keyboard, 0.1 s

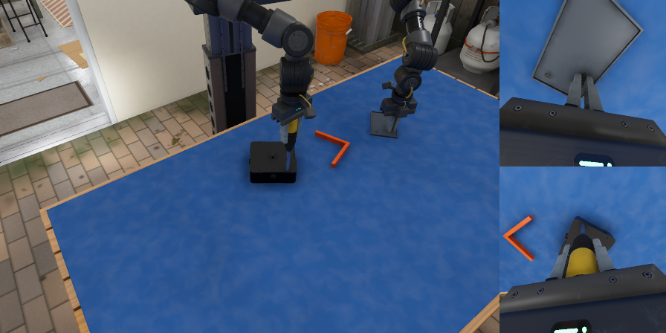R 104 678 822, 0 100 0, -78 0 -63, 36. L 513 858 1078, 0 100 0, 99 0 13, 7. Base. Camera 873, -1 70 72, 100 2 0

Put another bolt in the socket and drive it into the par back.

R> x36
